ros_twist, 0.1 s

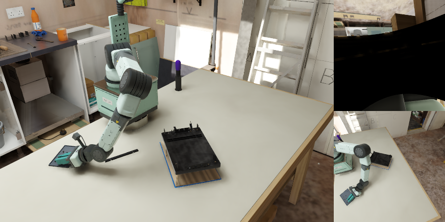R 33 -445 25, -82 -45 -34, 48 -88 0, 12. Camera 1074 -875 838, -59 64 -50, 75 66 -3

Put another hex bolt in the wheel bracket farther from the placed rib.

twist: {linear: {x: 0.001, y: 0.000, z: -0.007}, angular: {x: 0.00, y: 0.00, z: 0.00}}
gripper: {position: 0.012}
